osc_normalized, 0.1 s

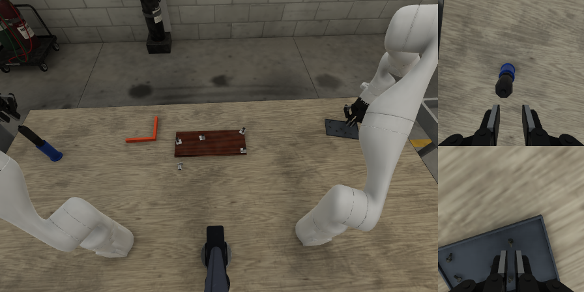R 511 -642 44, 0 0 -100, -53 -85 0, 8. L 419 660 273, 6 1 -100, 22 -98 0, 25. Camera -90 -4 813, 55 -3 -84, -5 -100 0

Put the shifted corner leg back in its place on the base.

[0.000, 0.000, 0.000, 0.000, 0.000, 0.000, 0.79, 0.005, -0.110, -0.036, 0.000, 0.007, 0.000, 0.46]
